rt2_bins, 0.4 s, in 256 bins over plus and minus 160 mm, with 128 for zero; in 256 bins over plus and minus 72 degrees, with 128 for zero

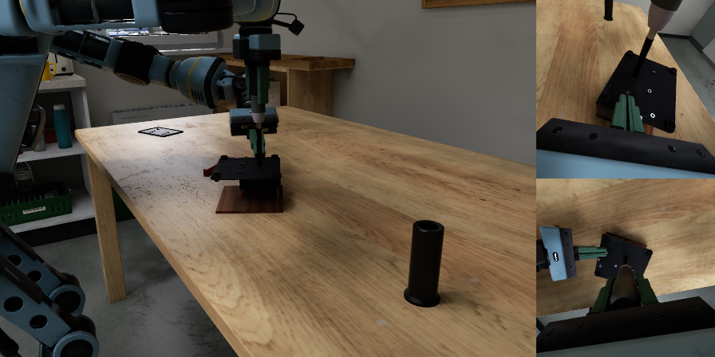R 485 -277 228, 0 0 -100, 0 -100 0, 35. L 519 -214 92, -26 -77 -58, -95 32 0, 2. Base. Camera 50 -1098 356, 46 83 -31, 87 -49 -2

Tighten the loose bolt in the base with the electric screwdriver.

0 128 128 124 128 128 128 255 128 128 128 128 128 128 254 128 128 128
